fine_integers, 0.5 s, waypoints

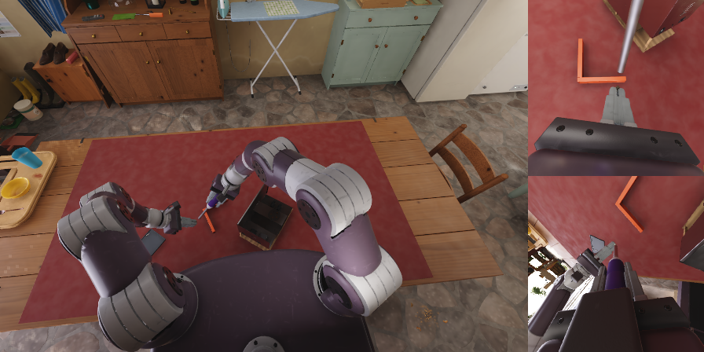R 424 134 1013, -10 58 -81, -31 -79 -53, 31. L 403 252 871, 11 -62 -78, -98 -17 0, 2. Base. Camera 13 -6 1806, 53 -7 -84, -13 -99 0
42441,13357,101303,-25057,3572,2511,3058,40345,25240,87052,20016,-16780,7068,170,0,0,0

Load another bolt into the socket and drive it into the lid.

42047,14620,100128,-25050,3569,2511,2068,40340,25227,87079,20016,-16781,7070,0,7,-13,1
